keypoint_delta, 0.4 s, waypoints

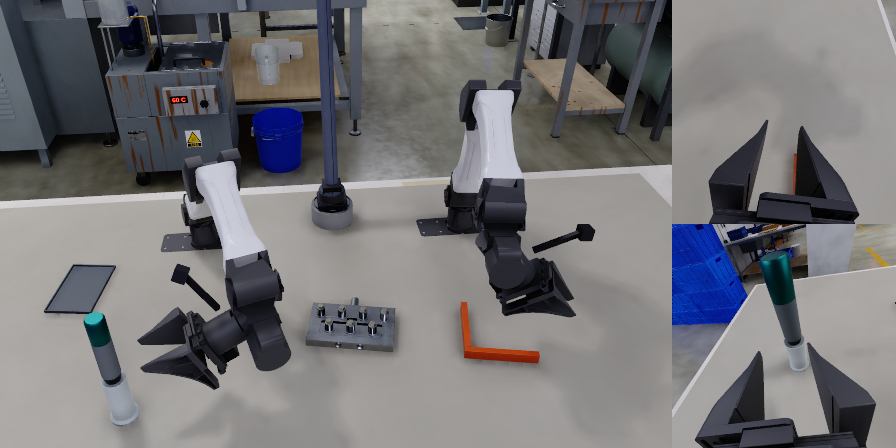R -303 706 654, -87 38 -31, -33 2 94, 58. L 400 740 790, 59 79 -14, -23 0 -97, 40. Camera 847, -1 58 81, 100 1 0

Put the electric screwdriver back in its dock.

R503499505498500503499498504 L500500500501500504499500495
